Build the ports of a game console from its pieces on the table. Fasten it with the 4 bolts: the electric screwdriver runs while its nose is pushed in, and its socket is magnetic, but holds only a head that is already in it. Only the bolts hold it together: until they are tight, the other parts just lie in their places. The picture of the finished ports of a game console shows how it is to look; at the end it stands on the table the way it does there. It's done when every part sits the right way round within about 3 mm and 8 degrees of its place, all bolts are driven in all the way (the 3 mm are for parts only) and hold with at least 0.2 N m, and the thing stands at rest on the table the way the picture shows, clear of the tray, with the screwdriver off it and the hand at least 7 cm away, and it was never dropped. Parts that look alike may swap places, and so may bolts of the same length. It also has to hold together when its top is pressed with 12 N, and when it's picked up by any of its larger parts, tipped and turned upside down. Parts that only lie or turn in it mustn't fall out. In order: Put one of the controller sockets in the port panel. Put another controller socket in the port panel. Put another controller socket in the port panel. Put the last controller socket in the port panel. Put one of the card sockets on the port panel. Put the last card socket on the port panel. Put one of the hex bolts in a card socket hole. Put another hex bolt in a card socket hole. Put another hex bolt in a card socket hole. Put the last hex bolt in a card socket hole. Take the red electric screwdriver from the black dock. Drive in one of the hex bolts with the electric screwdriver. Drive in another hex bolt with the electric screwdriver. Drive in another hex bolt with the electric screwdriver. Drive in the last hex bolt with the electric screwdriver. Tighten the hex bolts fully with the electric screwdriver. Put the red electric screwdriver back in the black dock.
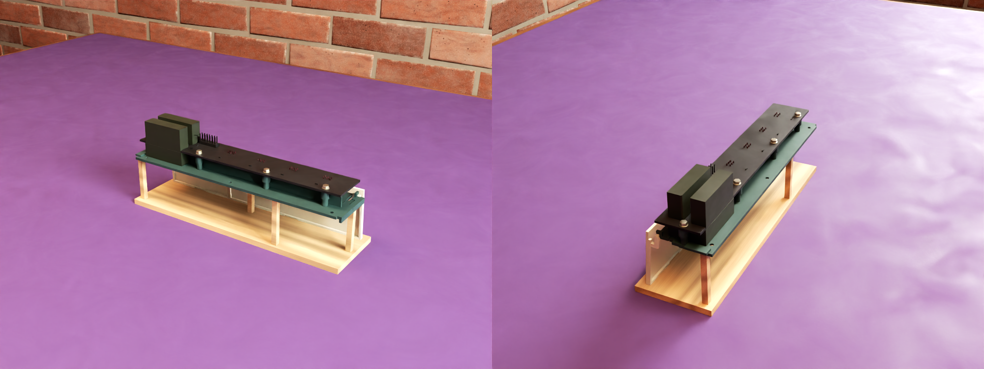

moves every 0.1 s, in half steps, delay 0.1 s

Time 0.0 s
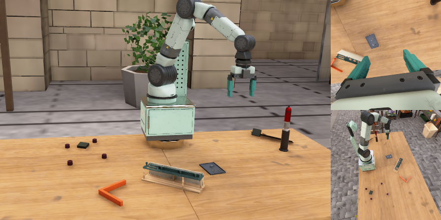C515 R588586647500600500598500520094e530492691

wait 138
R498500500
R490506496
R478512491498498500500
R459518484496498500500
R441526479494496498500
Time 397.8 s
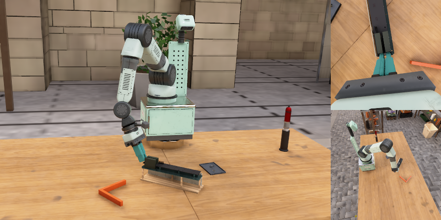C515 R483651608540590482459500409006e473522645

hold
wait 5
R500502500
R500504500
hold
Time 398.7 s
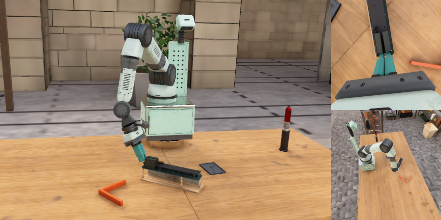C515 R483651608540590482459500409006e473522645

R498502500
hold
hold
hold
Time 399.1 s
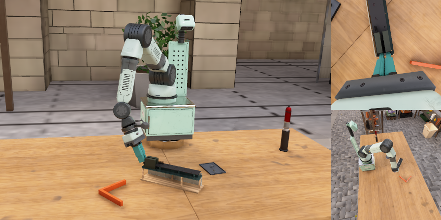C515 R483651608541590482459500409006e473523644

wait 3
R500500500500502500514
R500500500500502500504
hold
R500498500
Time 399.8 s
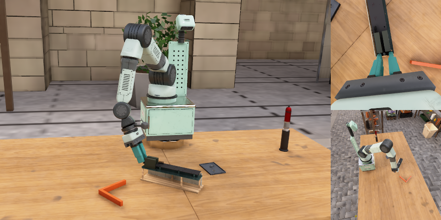C515 R483651608540590481458500409012e473523644

R500494502
R498490502
R496486502
R490480504
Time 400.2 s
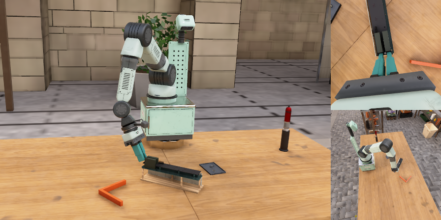C515 R482650608540590481458500409010e473522645

R486476507
R484476509
R484478507
R488486505
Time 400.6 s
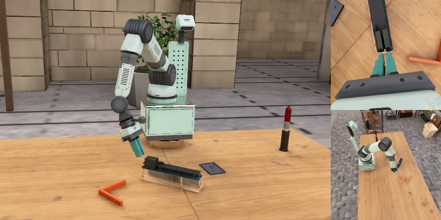C515 R479645609540590481458500409010e474518648

R492492504
hold
hold
hold
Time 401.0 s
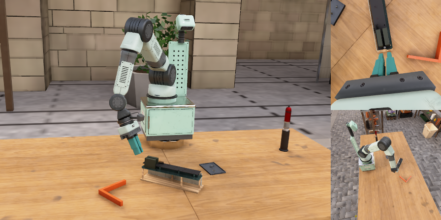C515 R478644610540590481458500409010e473517649

hold
hold
hold
hold
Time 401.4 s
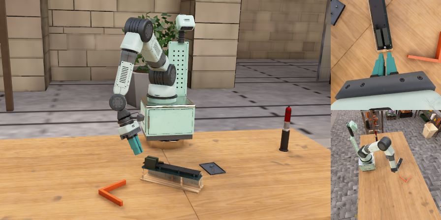C515 R478644610540590481458500409010e473517649

hold
hold
hold
hold
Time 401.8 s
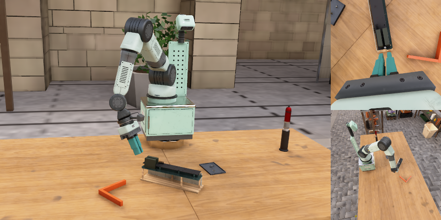C515 R478644610540590481458500409010e473517649

hold
hold
hold
hold
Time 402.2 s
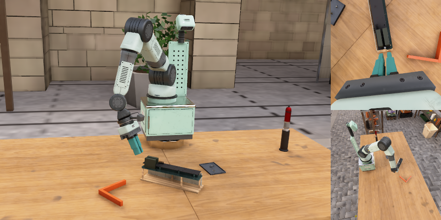C515 R478644610540590481458500409010e473517649

hold
hold
hold
hold
